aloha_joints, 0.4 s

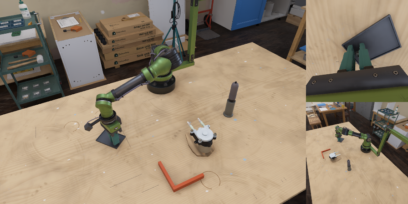R joints 12 65 -68 92 43 83 136, 290 -377 19, 5 2 -100, -96 -27 -5, 15. Camera 960 -464 783, -70 30 -65, 42 90 -4
[0.212, 1.138, -1.182, 1.597, 0.750, 1.455, 2.369, 0.16]

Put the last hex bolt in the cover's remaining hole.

[0.212, 1.140, -1.181, 1.600, 0.755, 1.450, 2.368, 0.00]
